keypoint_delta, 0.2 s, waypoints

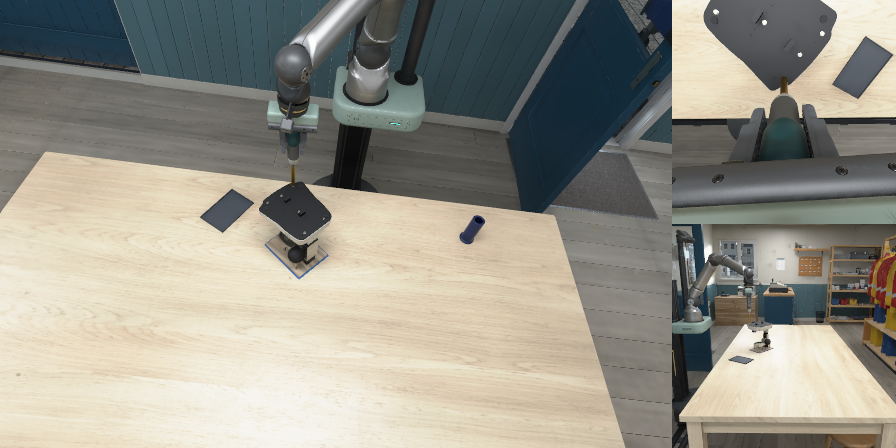R -43 675 690, 0 100 0, -100 0 0, 34. Base. Camera 1788, 8 82 57, 100 -9 0

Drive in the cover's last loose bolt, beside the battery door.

R501506499488499502508499502 B500500500
